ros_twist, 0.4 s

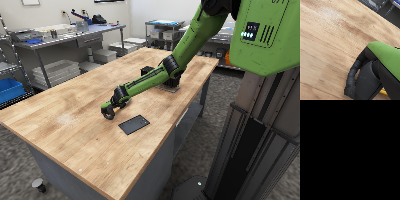R 398 -532 1, 7 1 -100, 43 -90 2, 0, tips 17 40 106, 19 50 107, 6 45 64, -10 42 57. Base. Camera 536 238 606, -40 -74 -54, -88 47 0

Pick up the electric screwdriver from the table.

twist: {linear: {x: -0.004, y: -0.004, z: 0.025}, angular: {x: 0.00, y: -0.05, z: -0.04}}
gripper: {position: 0.002}
thumb: {thumb_x: -0.001, thumb_y: -0.025, thumb_z: 0.006}
index: {index_x: -0.005, index_y: 0.034, index_z: 0.007}
middle: {middle_x: 0.000, middle_y: -0.001, middle_z: 0.017}
ring: {ring_x: 0.000, ring_y: -0.003, ring_z: 0.013}
cmd_vel: {linear: {x: 0.000, y: 0.000}, angular: {z: 0.000}}
